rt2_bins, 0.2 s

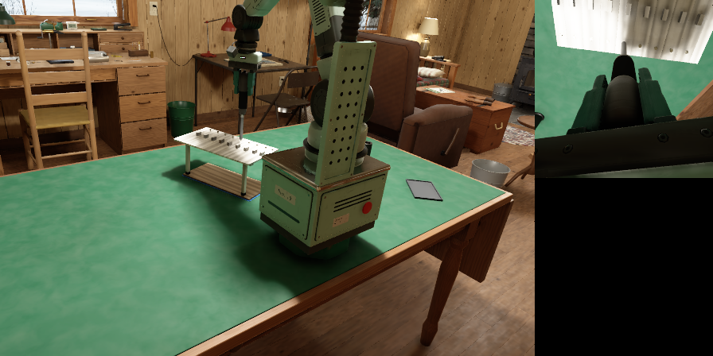R 435 -47 1067, 0 0 -100, 79 61 0, 34. Camera -661 738 1392, 69 -58 -42, -61 -79 8

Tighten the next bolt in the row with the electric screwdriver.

0 128 128 127 128 128 128 255
